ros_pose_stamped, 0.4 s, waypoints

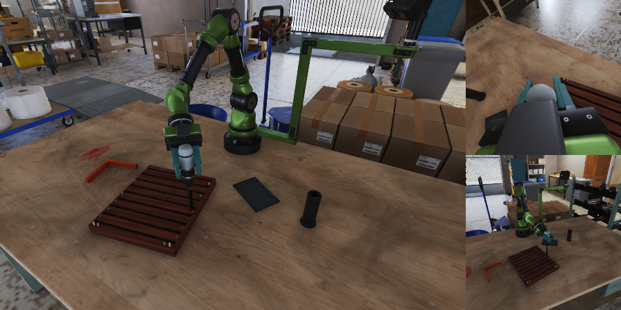R 484 103 202, 57 58 -58, 71 -70 0, 41. Camera 871 459 586, -72 -42 -54, -51 86 1
pose: {position: {x: 0.4843, y: 0.1028, z: 0.2020}, orientation: {x: -0.821, y: -0.343, z: -0.422, w: 0.176}}
gripper: {position: 0.0412}

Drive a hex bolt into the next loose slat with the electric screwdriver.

pose: {position: {x: 0.4827, y: 0.1028, z: 0.2007}, orientation: {x: -0.822, y: -0.343, z: -0.420, w: 0.177}}
gripper: {position: 0.0316}
